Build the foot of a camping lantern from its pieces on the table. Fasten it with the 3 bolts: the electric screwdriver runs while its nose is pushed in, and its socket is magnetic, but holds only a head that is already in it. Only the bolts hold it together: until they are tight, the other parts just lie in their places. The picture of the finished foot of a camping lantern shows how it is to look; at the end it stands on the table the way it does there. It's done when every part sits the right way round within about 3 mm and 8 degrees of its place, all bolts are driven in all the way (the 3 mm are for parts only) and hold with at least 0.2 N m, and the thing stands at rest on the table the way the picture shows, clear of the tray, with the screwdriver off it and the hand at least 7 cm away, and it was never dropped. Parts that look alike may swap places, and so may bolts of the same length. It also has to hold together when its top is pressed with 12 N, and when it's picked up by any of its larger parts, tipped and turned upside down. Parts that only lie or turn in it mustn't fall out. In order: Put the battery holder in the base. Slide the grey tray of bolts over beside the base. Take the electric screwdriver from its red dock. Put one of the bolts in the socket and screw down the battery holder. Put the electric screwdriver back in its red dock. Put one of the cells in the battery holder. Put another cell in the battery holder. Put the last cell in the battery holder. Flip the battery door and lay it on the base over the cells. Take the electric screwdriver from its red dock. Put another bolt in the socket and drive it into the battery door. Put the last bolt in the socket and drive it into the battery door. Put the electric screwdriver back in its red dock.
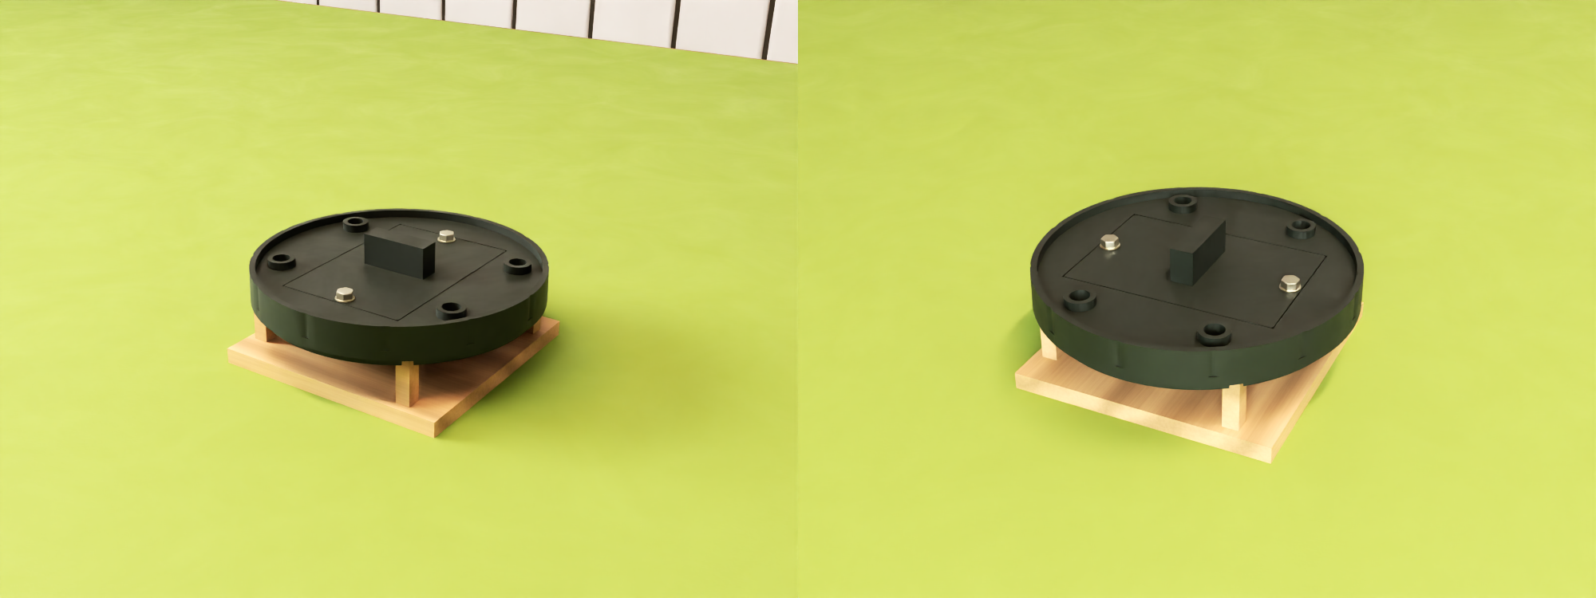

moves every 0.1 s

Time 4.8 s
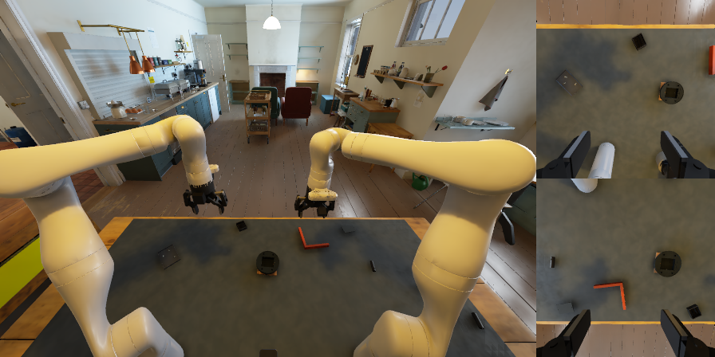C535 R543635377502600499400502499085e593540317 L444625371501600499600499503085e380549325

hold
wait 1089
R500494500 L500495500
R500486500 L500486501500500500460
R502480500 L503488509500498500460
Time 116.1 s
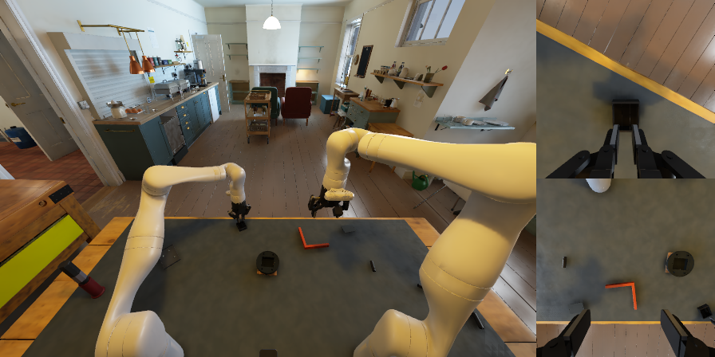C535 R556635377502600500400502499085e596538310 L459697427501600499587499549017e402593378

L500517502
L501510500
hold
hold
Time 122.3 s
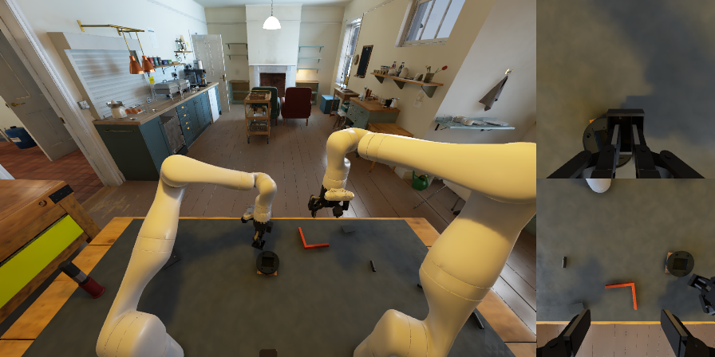C535 R556635377502600499400502499085e596538310 L489687382491599489527513595014e429575367

L523499464499482504500
L522503466499484504500
L516511475499488504500
L511518484499492502500
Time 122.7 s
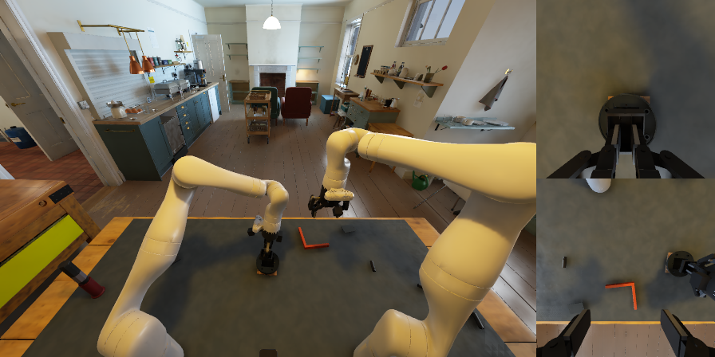C535 R556635377502600499400502499085e596538310 L497690369487598486506515599014e440574364

L505519493
L503513498500499500500
L501507500
hold
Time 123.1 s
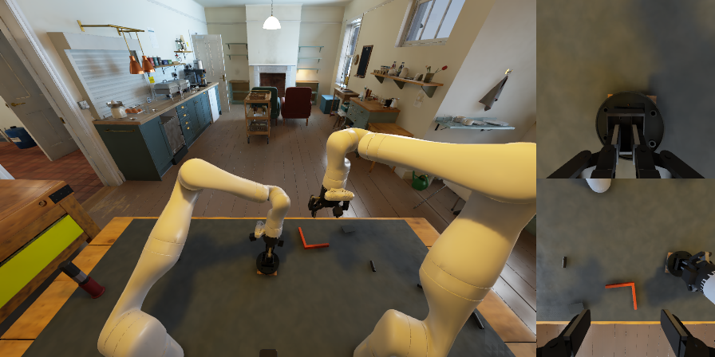C535 R556635377502600499400502499085e596538310 L498695368487598485503516599014e443577365

hold
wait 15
L500502500
L500503500
L500504500
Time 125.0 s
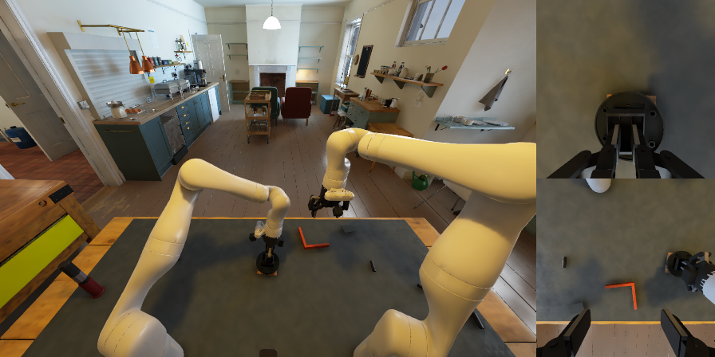C535 R556635377502600499400502499085e596538310 L498696368487598485503516599014e443577365

L500503500
L500504500
L500504500
L500503500
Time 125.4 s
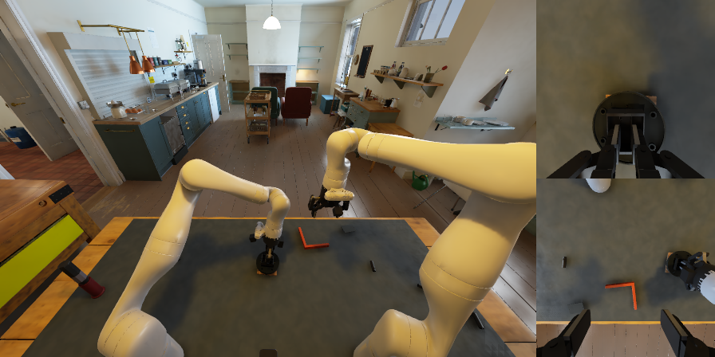C535 R556635377502600499400502499085e596538310 L498697368487598485503516599014e443578366

L500502500
L501502500
L501501501
L502500501
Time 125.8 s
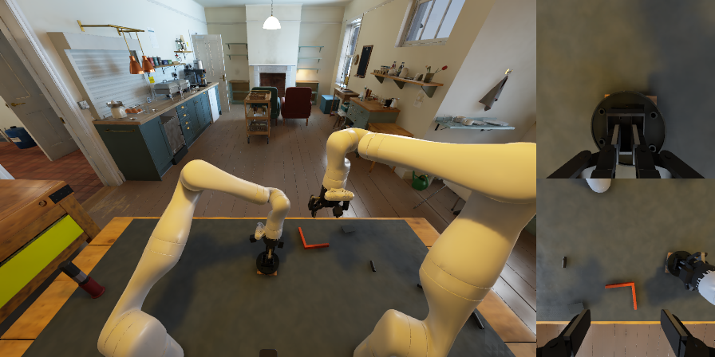C535 R556635377502600499400502499085e596538310 L498698368487598485504516599014e444578366

L502500501502499499500
L501502500504500497500e493494498
L500502500507501494500
L499503500507500493500
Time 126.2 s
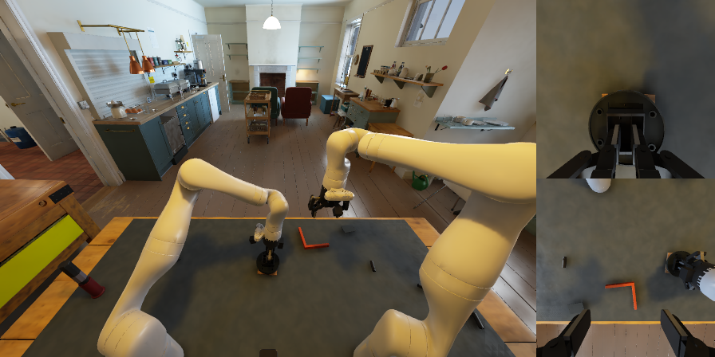C535 R556635377502600499400502499085e596538310 L498699368491599490504510599014e442576365

L500502500508500493500
L499503500508500494500
L499502499507501495500
L499503499
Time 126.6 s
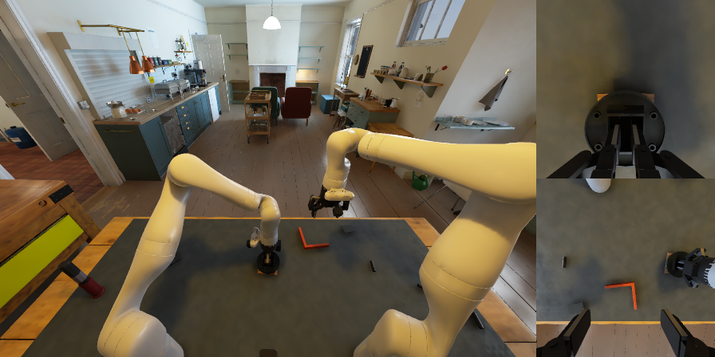C535 R556635377502600499400502499085e596538310 L498700369499600500505500600014e439570361

L500505500501500499500
L500505500
L500505500
L500503500
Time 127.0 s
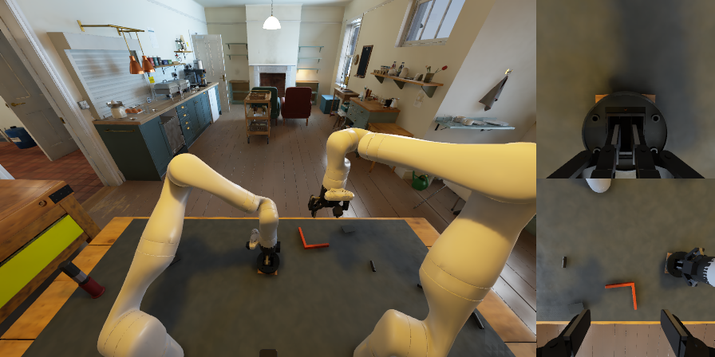C535 R556635377502600499400502499085e596538310 L498702369501600502505498600014e439570361

L500503499
L500502499
hold
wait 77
L500502500500500500514
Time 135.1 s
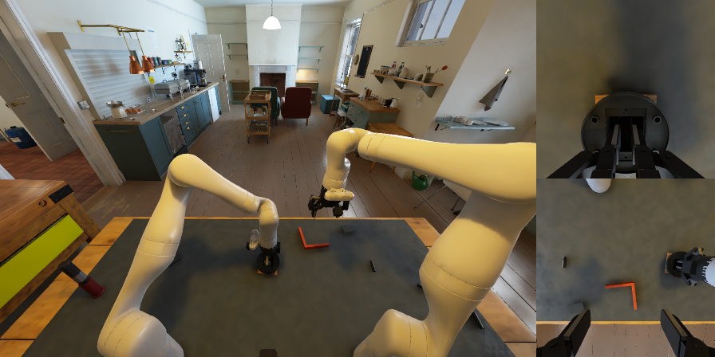C535 R556635377502600499400502499085e596538310 L498703368501600502505498600014e439570361

L500502500500500500503
hold
L500497500
L500492500
